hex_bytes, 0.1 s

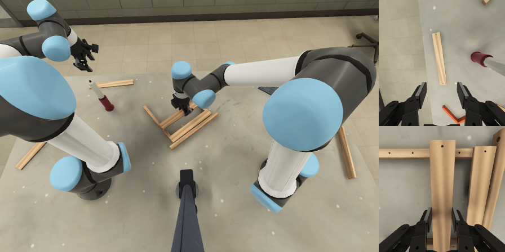R -32 778 483, -1 100 0, 63 0 -77, 37. L -477 627 654, 3 98 18, -1 18 -98, 59. Camera 844, 0 89 45, 100 0 0

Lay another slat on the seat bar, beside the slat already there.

8037FF8128008007FFAED7777BC8E77997DD7B1508
